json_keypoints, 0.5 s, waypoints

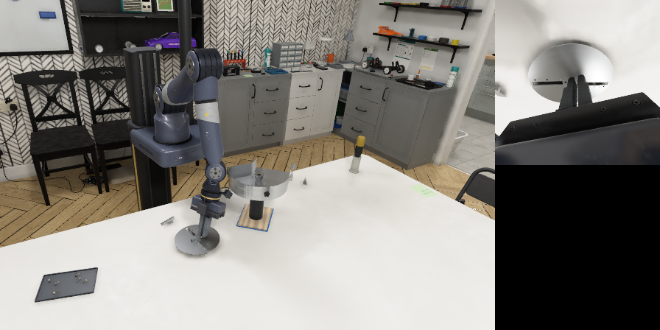R 472 -134 31, 11 -32 -94, 94 35 -1, 6. Base. Camera 1225 -650 776, -65 61 -46, 66 75 5
{"arm": {"points": [458.9, -95.8, 143.9, 460.0, -138.7, 31.1, 484.4, -129.5, 30.9]}, "base": [0.0, 0.0, 0.000]}

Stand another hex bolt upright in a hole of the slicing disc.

{"arm": {"points": [459.6, -95.5, 141.3, 463.5, -137.4, 28.5, 482.3, -130.4, 28.3]}, "base": [0.0, -0.2, 0.000]}
